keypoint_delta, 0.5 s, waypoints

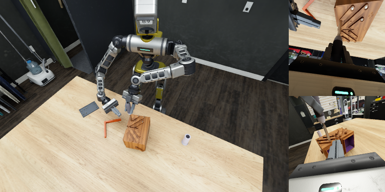R -205 830 505, 71 9 -70, -70 0 -71, 2. L -122 734 473, -27 84 -47, 86 0 -51, 29. Base. Camera 1000, -3 78 62, 100 3 0

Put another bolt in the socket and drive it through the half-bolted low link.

R500501499496499497503499504 L499491501494500505509500493 B500500500
